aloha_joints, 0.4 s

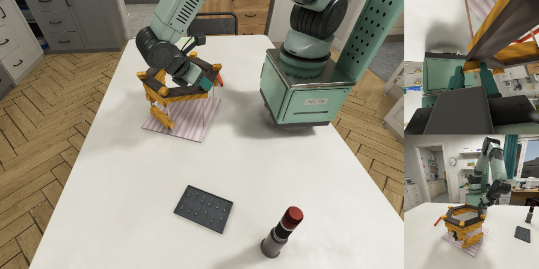R joints -30 46 -13 98 -5 79 -16, 351 60 216, -55 -43 -72, 61 -80 1, 31. Camera 395 648 584, -4 -70 -72, -100 7 -1
[-0.530, 0.796, -0.218, 1.714, -0.092, 1.382, -0.279, 0.33]

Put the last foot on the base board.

[-0.529, 0.803, -0.217, 1.712, -0.091, 1.378, -0.279, 0.00]
